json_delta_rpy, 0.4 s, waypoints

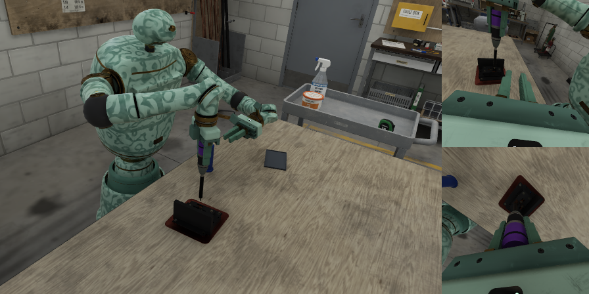R 557 -239 234, 0 0 -100, 84 -54 0, 35. L 525 -27 204, -25 -94 -21, -97 26 0, 17. Base. Camera 1030 -970 784, -43 75 -50, 84 53 9

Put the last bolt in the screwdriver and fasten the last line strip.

{"right": {"position": {"x": 4.1, "y": -3.9, "z": -12.7}, "rotation": {"roll": -0.1, "pitch": -0.1, "yaw": 0.0}, "grip": 0.23}, "left": {"position": {"x": 3.2, "y": 11.2, "z": 9.4}, "rotation": {"roll": -0.1, "pitch": 0.1, "yaw": -0.2}}, "base": {"forward": -0.1, "left": 0.0, "turn_left": 0.0}}
